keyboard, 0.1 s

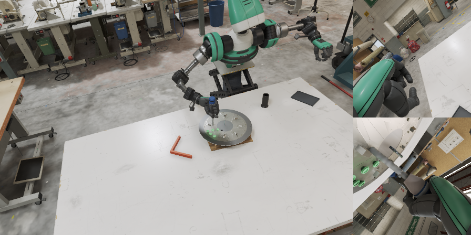R 99 887 996, 17 8 -98, 97 14 18, 0, tips 35 64 102, 20 37 69, 5 36 68, -9 32 64, -21 30 62. L 755 794 1279, 11 91 -41, -23 42 88, 2, tips 17 -34 106, 18 -60 108, 7 -43 74, -10 -40 66, -21 -39 59. Base. Camera 1064, -8 66 75, 99 13 0

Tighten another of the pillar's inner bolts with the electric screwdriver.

R> f2
